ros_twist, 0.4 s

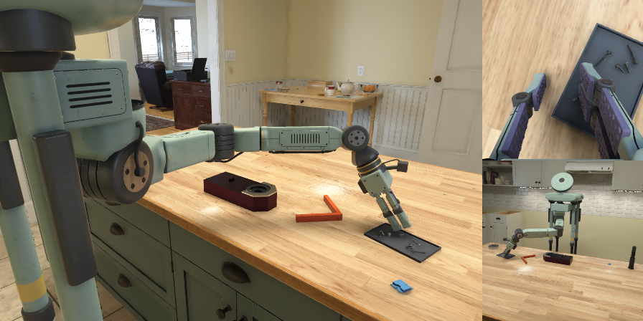R 849 -293 795, 13 -56 -82, -97 -24 0, 40. Base. Camera -4 -515 1222, 69 65 -32, 68 -73 -1

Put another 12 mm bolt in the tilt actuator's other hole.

twist: {linear: {x: -0.002, y: 0.009, z: 0.000}, angular: {x: 0.00, y: 0.00, z: 0.00}}
gripper: {position: 0.040}
cmd_vel: {linear: {x: 0.000, y: 0.000}, angular: {z: 0.000}}
